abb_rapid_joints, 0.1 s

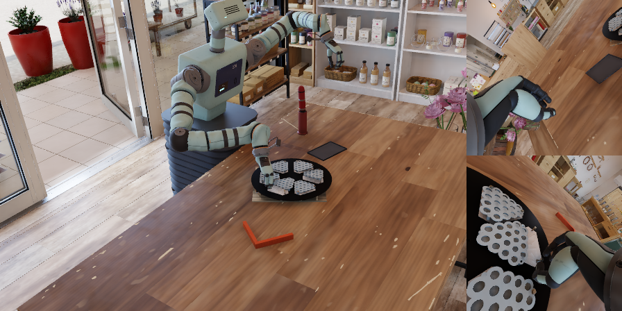R joints 47 61 -42 107 70 -113 128, 536 -327 40, -2 2 -100, 71 -70 -3, 7, tips 15 25 91, 15 54 91, 5 36 62. L joints 58 105 -28 121 115 -76 55, 469 332 296, 0 0 -100, -98 18 0, 10, tips 13 -27 105, 18 -51 105, 3 -50 105. Torso joints 187. Base. Camera 1396 -1573 1007, -55 68 -48, 80 60 -7
T_ROB_R: MoveAbsJ [46.9,61.1,-41.9,107.2,69.8,-113.0,128.4], vmax, fine, tool0;
T_ROB_R: g_MoveTo 7.1;
T_ROB_R: Set_thumb [14.9,25.4,90.7];
T_ROB_R: Set_index [14.8,54.0,91.3];
T_ROB_R: Set_middle [5.2,36.1,62.2];
T_ROB_L: MoveAbsJ [57.9,105.4,-27.8,121.4,114.6,-76.1,54.6], vmax, fine, tool0;
T_ROB_L: g_MoveTo 10.4;
T_ROB_L: Set_thumb [12.9,-27.5,104.9];
T_ROB_L: Set_index [17.9,-50.6,105.3];
T_ROB_L: Set_middle [3.4,-50.3,105.1];
Set_torso [186.7];
Set_base [0.0,0.0,0.0];

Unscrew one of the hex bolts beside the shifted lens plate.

T_ROB_R: MoveAbsJ [46.9,61.1,-41.8,106.8,69.5,-112.4,127.6], vmax, fine, tool0;
T_ROB_R: g_MoveTo 7.7;
T_ROB_R: Set_thumb [14.8,24.4,89.9];
T_ROB_R: Set_index [14.7,54.1,91.4];
T_ROB_R: Set_middle [5.1,36.3,62.1];
T_ROB_L: g_MoveTo 10.2;
T_ROB_L: Set_thumb [12.8,-27.6,104.9];
T_ROB_L: Set_index [18.1,-51.0,105.0];
T_ROB_L: Set_middle [3.4,-50.4,105.2];
Set_base [0.0,0.1,0.0];
